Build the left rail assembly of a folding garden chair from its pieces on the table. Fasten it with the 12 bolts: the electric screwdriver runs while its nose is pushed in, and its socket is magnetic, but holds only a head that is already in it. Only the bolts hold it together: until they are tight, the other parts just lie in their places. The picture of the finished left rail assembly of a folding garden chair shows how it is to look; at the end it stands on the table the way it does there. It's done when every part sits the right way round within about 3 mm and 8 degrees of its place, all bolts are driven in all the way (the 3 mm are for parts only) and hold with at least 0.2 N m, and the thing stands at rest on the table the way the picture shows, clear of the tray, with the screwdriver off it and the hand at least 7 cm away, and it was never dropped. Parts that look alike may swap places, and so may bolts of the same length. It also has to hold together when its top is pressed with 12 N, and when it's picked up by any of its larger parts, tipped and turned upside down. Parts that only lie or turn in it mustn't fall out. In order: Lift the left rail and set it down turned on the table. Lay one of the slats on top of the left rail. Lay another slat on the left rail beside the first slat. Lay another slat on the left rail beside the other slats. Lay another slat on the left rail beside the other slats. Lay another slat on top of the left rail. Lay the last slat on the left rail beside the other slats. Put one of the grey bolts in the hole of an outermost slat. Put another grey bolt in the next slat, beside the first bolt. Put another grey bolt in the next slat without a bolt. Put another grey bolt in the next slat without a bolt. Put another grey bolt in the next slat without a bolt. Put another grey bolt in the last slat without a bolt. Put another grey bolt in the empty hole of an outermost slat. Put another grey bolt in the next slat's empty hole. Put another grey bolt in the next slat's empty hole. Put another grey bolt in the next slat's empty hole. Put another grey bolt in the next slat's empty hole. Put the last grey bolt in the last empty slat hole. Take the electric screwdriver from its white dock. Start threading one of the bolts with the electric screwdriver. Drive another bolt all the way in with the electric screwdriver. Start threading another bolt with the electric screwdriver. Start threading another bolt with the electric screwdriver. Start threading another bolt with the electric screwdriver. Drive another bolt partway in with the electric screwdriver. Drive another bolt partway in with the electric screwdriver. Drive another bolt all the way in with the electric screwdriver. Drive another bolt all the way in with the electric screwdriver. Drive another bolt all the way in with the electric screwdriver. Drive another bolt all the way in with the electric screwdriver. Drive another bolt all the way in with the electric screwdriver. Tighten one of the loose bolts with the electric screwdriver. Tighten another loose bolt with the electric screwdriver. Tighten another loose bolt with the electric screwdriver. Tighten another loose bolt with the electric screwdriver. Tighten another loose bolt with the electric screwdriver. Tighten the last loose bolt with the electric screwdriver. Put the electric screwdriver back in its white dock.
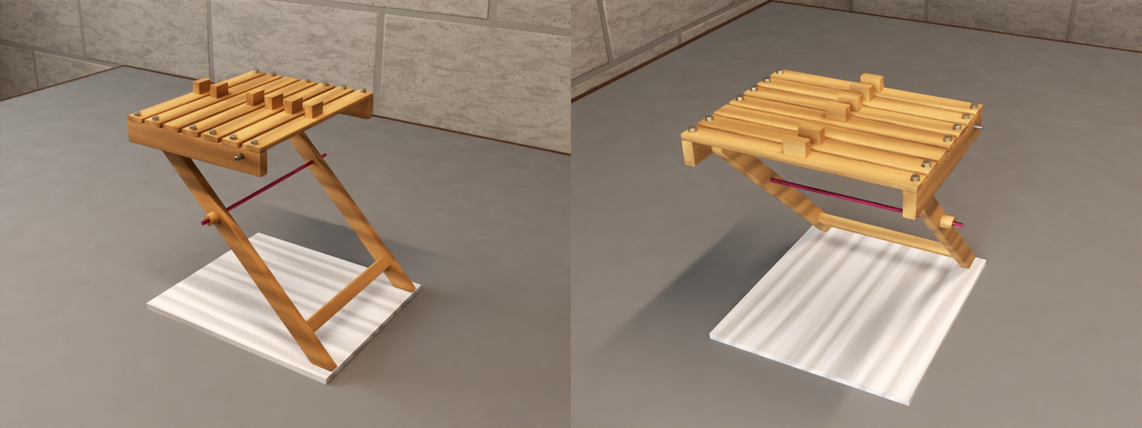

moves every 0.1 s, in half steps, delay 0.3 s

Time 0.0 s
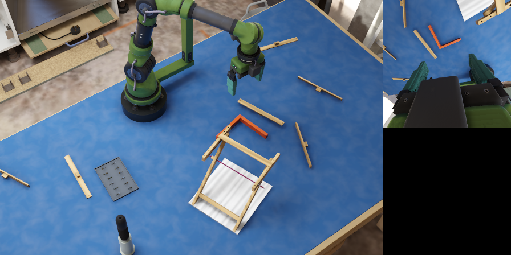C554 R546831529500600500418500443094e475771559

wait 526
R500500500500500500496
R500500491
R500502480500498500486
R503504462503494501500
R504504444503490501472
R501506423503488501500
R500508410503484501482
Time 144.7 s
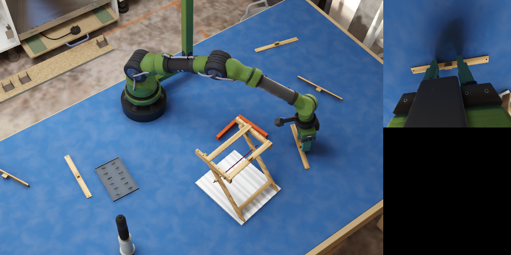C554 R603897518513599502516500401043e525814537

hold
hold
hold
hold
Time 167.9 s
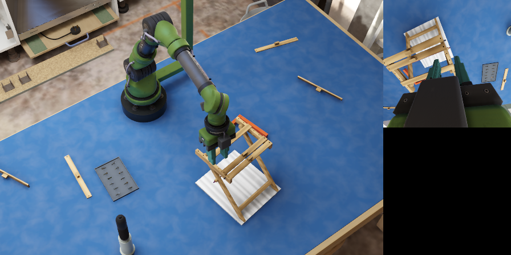C554 R521839464505599487414498449033e480776539

R400544496512530502500
R403550503512532502500
R404554509513532501503
R406554515513532499500
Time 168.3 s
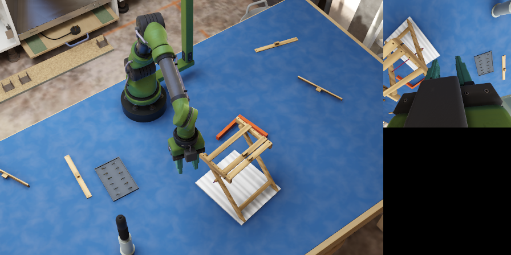C554 R498846461502600493405499469038e475775538

R406552519513534499500
R405550522511536500500
R406548526511538500503
R405546528508542499500
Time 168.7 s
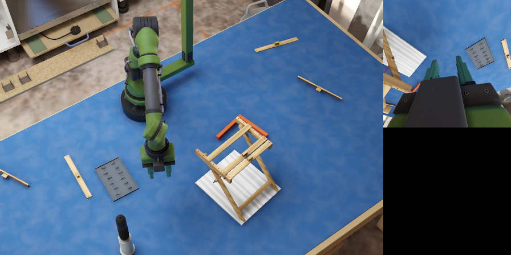C554 R477857463501600502400502493041e471776536

R404544529506544499500
R405542528503544501500
R406540530501544502500e485506487
R403536533499546503500
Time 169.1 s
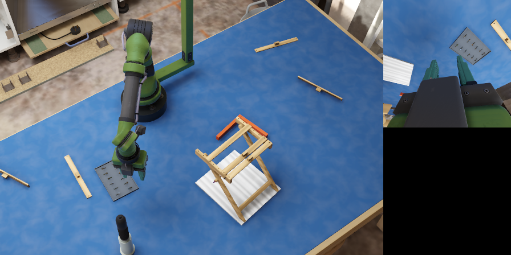C554 R457868468504600508403502523044e467776533

R401534534497546503500
R400532537495546504500
R402528541496546506500
R403526542495544509500
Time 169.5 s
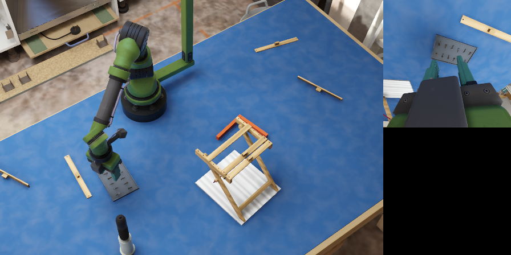C554 R436876475506600507416501554044e463777530

R412532538493540509500
R431544532494532507500
R455546522498520505500
R481538511499508503500
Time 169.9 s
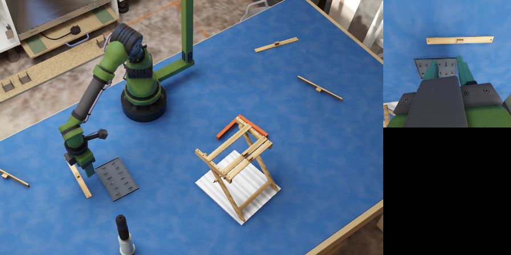C554 R415883484503600502438500579044e458779528

R494524502
R500510500500500500500
hold
hold
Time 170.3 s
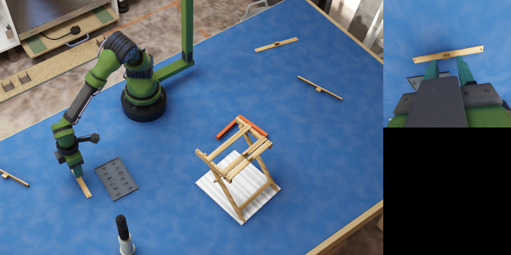C554 R407891487500600500449501586044e453782524

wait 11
R500504500
R501510497
R501516497
R502520499
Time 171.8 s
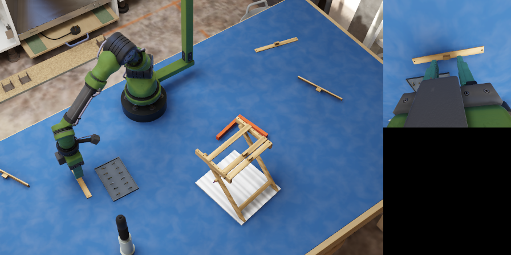C554 R407892487500600500449500586044e453782523

R500520500
R500518500
R500516500
R500514500
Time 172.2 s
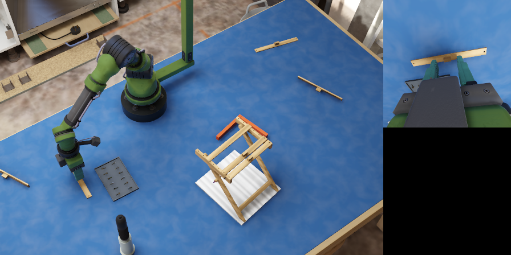C554 R407895487500600500449500586044e452783521

R500510500
hold
hold
R500500500500500500460
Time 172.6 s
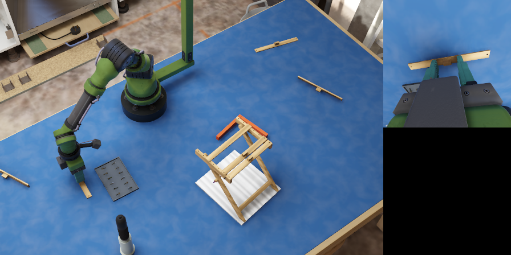C554 R407898487500600500449500586044e451785519

R500500500500500500460
R500500500500500500460
hold
R500500500500500500463
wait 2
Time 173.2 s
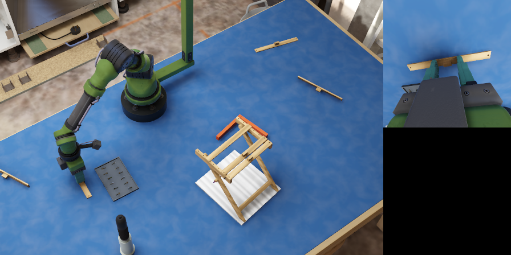C554 R407899487500600500449500586037e451785519

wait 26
R500498500
R500490500
R504478498500498500500
R516460491499494498500
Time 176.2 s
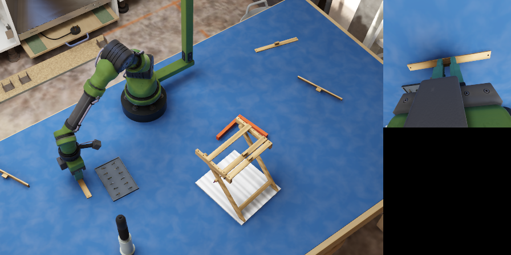C554 R407899487500600500449500586017e451785519

R531446480501488497500
R555450467502478495500
R577462456501468493500
R587466449500464491500
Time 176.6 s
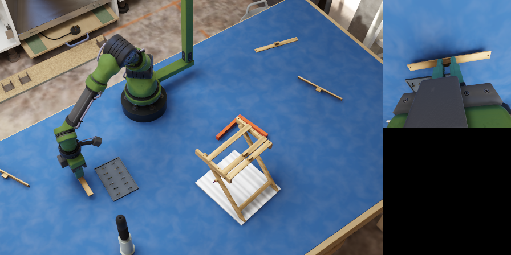C554 R409893486501600499446501584017e453783521

R587466449500464491500
R587464454500464491500
R587460455499462494500
R587454455498464494500
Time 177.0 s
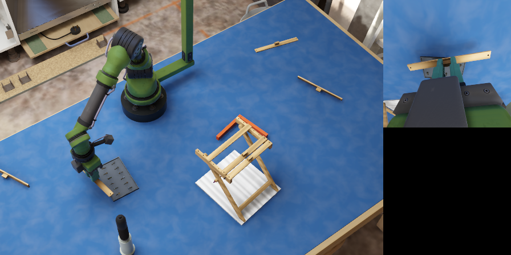C554 R426884476506600501428503569017e458780526

R586450458496464495500
R586448462494464496500
R586446467495466498500
R585442470493468499500
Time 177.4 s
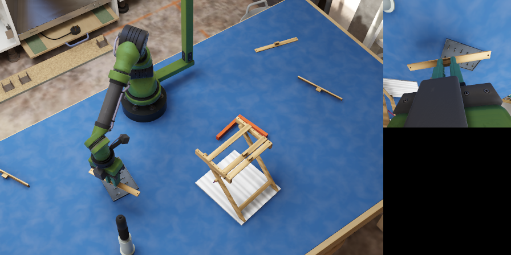C554 R444875467510600502412507548017e463779528

R586440471493468499500
R586438478491470500500
R586438482491470500500
R586440487491470500500
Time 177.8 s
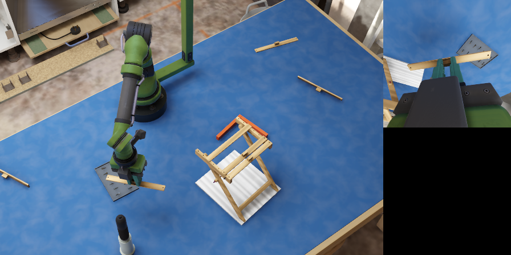C554 R463863460510599500403510523017e466777531

R586442493491472500500
R590444500492472501500
R592448506492470501500
R593458514494468502500
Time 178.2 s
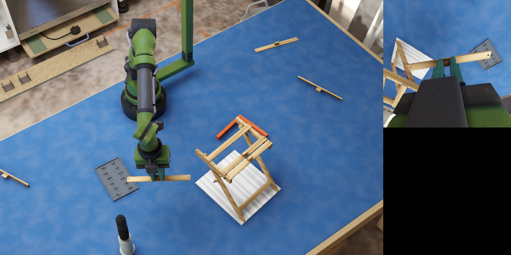C554 R481849456511599496401511500017e470776534

R595466522495468504500
R597476532498468505500
R596482539500466504500
R593492544502466506500
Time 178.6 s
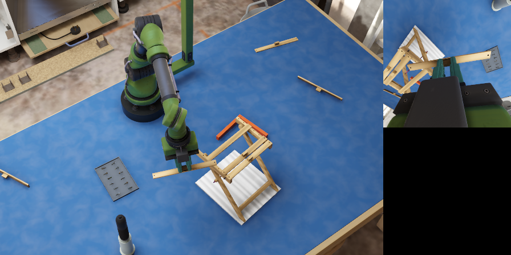C554 R501839458510599493403508477017e473776537

R591498550503464507500
R589506553504464509500
R585514555504464509500
R570526546503470507500
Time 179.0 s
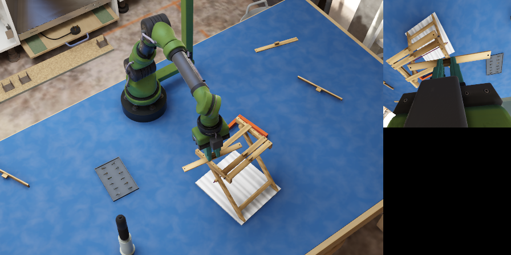C554 R522836467507600496411504454017e479777538

R550534535504478505500
R528534518503488501500
R512528508
R503514501
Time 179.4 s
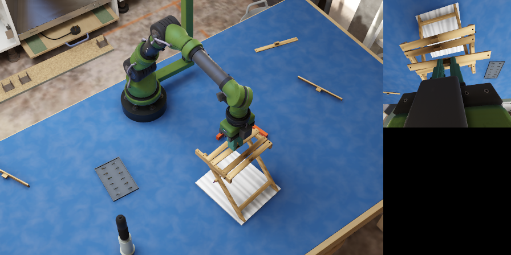C554 R538840478501600499425500434017e486779537

R500504500500500500500
hold
hold
hold
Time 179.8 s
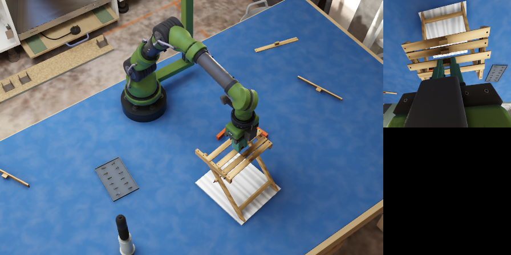C554 R540845480501600500427501431017e488780537

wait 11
R500504500
R500512500501500502500
R501518502
R501518502
R500516500
R500510500
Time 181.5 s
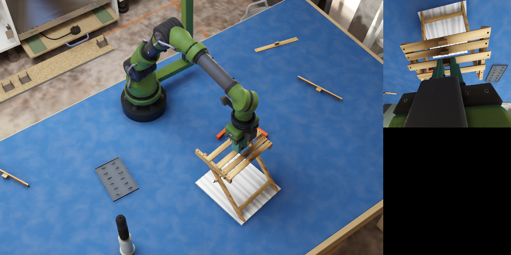C554 R540846480500600500427500432017e488780536

R500506500
hold
R500502500
hold
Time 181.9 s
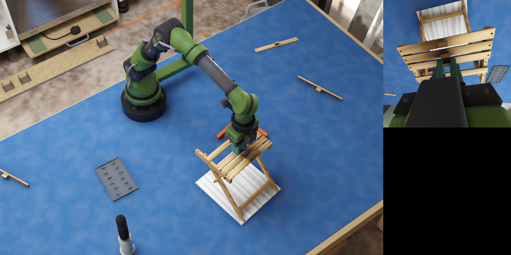C554 R541849480500600500427500432017e489781536

hold
hold
R500502500500498500514
R500502500500498500513
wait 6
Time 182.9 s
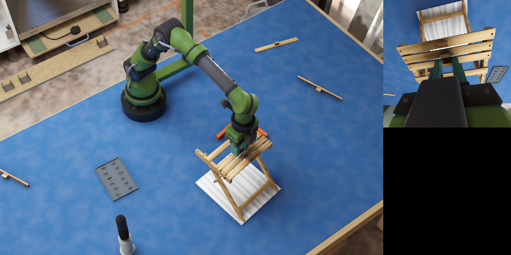C554 R541849480500600500428500431030e489780536

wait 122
R500494500
R500482500
R491468493500504500504
R470456482503510501500
R447458469506516499500
R424474457507520497500
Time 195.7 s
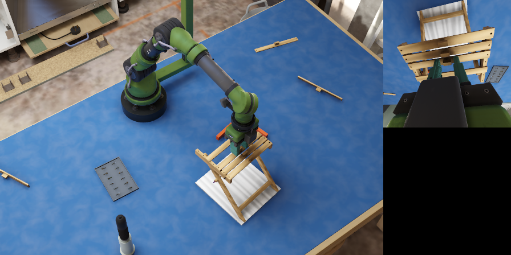C554 R541847480500600500428500431030e488780536

R410492450509524496500
R405502448510526498500
R405508452510528498500
R403514457510528498500
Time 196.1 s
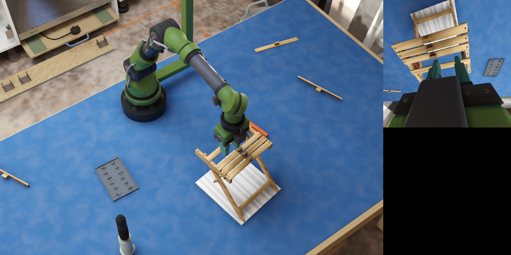C554 R530840473501600504421503439034e485780535

R402522464512526497505
R401530469512526497500
R399536474512526497503
R400540480514524496500
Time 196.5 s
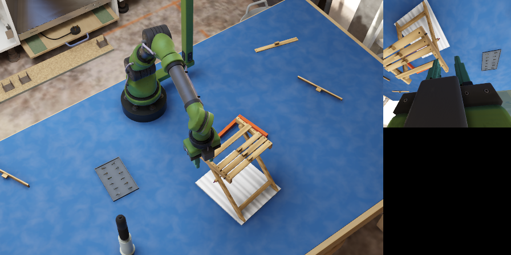C554 R509841463505599510410509457034e479780530

R400544485512524497500
R402546490511524495500
R404548494511524495500
R405550498509524496500
